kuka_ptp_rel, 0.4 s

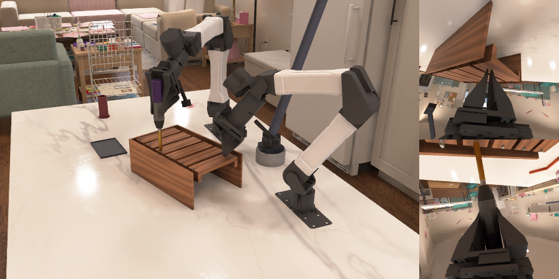R joints 44 0 96 23 91 1, 390 22 999, 62 60 -50, -69 72 0, 30. L joints 55 -34 133 46 107 23, 220 130 885, 56 -28 -78, 45 89 0, 5. Camera 699 1231 1443, -33 -86 -40, -93 36 0

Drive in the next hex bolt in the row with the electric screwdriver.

R: PTP_REL {A1 0.00, A2 0.00, A3 0.21, A4 -0.19, A5 0.00, A6 0.00}
R: GRIP(19.9)
